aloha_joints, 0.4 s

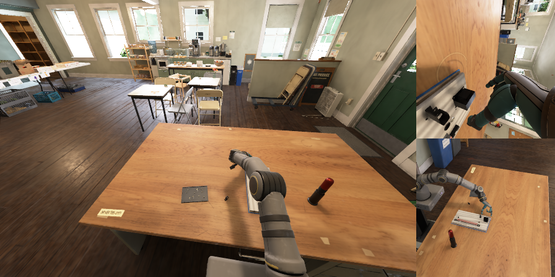R joints -4 62 12 62 97 -49 -134, 681 -28 80, 0 -72 -70, 100 0 0, 48, tips 12 -1 103, 12 82 105, 6 37 62. Torso joints 505. Base. Camera 27 170 732, 80 11 -60, 13 -99 0
[-0.073, 1.080, 0.202, 1.077, 1.693, -0.858, -2.336, 0.60, 0.012, -0.001, 0.103, 0.012, 0.082, 0.105, 0.006, 0.037, 0.062, 0.505, 0.000, 0.000, 0.000]

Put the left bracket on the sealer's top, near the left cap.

[-0.067, 0.799, 0.154, 1.573, 1.374, -0.573, -2.036, 0.33, 0.013, 0.014, 0.093, 0.013, 0.066, 0.096, 0.006, 0.037, 0.062, 0.505, 0.000, 0.000, 0.000]
